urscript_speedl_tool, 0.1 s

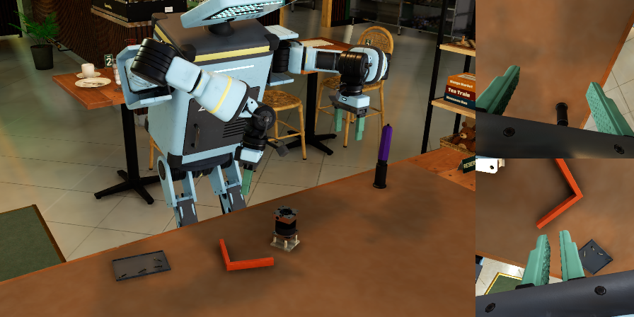R 16 671 1308, -19 97 -17, -17 -21 -96, 13. L 330 580 1510, 0 100 -1, -52 1 85, 80. Camera 870, 0 40 91, 100 1 0

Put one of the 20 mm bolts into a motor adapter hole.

speedl(in_tool([-0.203, 0.059, 0.099, -0.37, -0.34, -0.80]), a=5) # right
rq_move(224) # right
speedl(in_tool([0.000, 0.000, 0.000, 0.00, 0.00, 0.00]), a=5) # left
rq_move(70) # left
